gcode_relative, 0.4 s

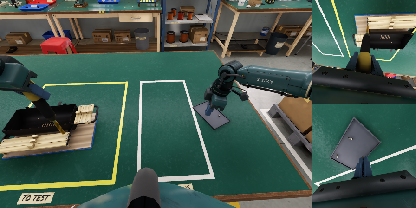R 532 -253 44, 3 11 -99, -98 22 -1, 2. L 441 305 253, 42 -8 -90, 18 98 -1, 35. Base. Camera 110 -5 530, 70 -4 -71, -6 -100 0

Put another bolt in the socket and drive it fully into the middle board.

T1 G91 G1 X-22.1 Y23.5 Z3.6 A10.0 B-10.9 C28.8 S0.0
T2 G91 G1 X-3.0 Y-29.9 Z25.0 A0.0 B0.0 C0.0 S0.1
